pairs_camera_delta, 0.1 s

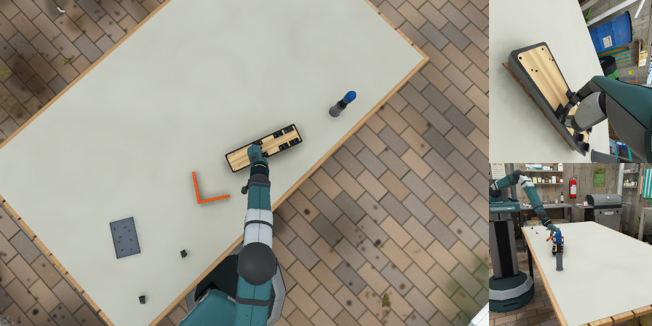R 69 -32 1336, 39 -5 92, -41 -90 13, 6, tips 16 31 124, 16 59 125, 7 45 63. Base. Camera 1386, 1 -11 -99

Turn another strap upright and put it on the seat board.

position x=+0 y=+0 z=+3 rotation rx=+0.1 ry=-0.1 rz=+0.0 grip=-6 thumb thumb_x=+1 thumb_y=+10 thumb_z=-2 index index_x=+1 index_y=-9 index_z=-3 middle middle_x=+0 middle_y=+0 middle_z=+0 | base forward=+0 left=+0 turn_left=+0.0
